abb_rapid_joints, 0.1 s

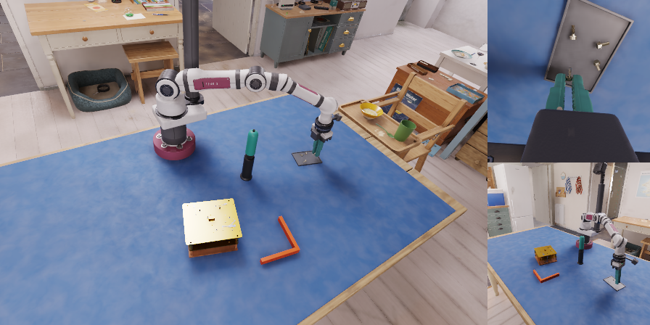R joints -56 73 37 -16 75 124, 318 504 41, 0 13 -99, -100 2 0, 8. Camera 864 -286 812, -57 43 -70, 51 85 11
MoveAbsJ [-56.0,72.8,37.4,-16.3,74.9,124.2], vmax, fine, tool0;
g_MoveTo 8.4;

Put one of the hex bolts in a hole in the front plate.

MoveAbsJ [-54.2,71.8,38.9,-15.3,75.4,122.0], vmax, fine, tool0;
g_MoveTo 0.0;
